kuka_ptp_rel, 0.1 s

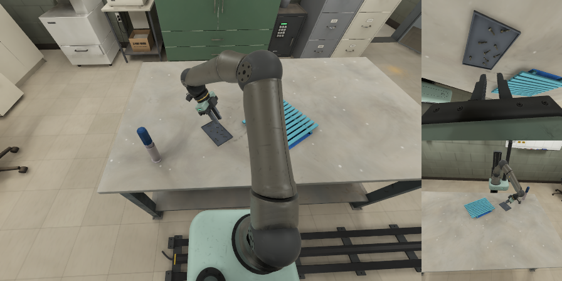R joints -3 48 30 84 -40 89 -19, 536 106 87, -26 -52 -81, 89 -45 0, 21. Torso joints 429. Base. Camera 5 149 670, 57 -1 -82, -2 -100 0

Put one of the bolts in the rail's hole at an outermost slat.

PTP_REL {A1 -1.61, A2 1.42, A3 -0.74, A4 -1.13, A5 -2.10, A6 1.77, A7 -1.60}
